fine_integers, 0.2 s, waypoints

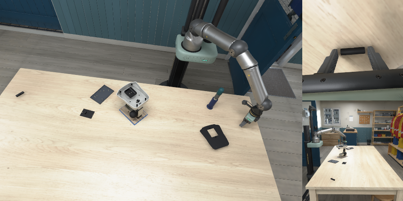R 604 381 783, 0 -1 -100, -76 65 0, 62. Base. Camera 1212 -321 1788, -57 4 -82, -7 99 9
60353,38139,78348,13182,-28504,86,6202,0,0,0

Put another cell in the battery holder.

60352,38123,78369,13233,-28592,23,5600,1,-69,-1
